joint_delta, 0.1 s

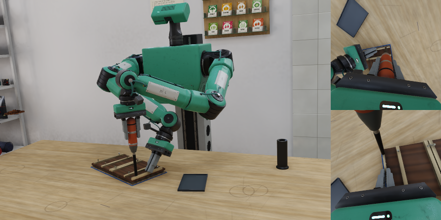R joints 89 -11 -119 72 -119 77 118, 650 109 37, 55 -26 -79, -41 -91 1, 5. L joints 68 10 -48 70 53 -114 88, 709 82 190, 0 0 -100, 70 -72 0, 34. Torso joints 593. Base. Camera 1798 759 528, -88 -43 -19, -42 90 -8

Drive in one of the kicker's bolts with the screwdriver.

R500500500499500500499495 L492498512499491499497466 B500500500
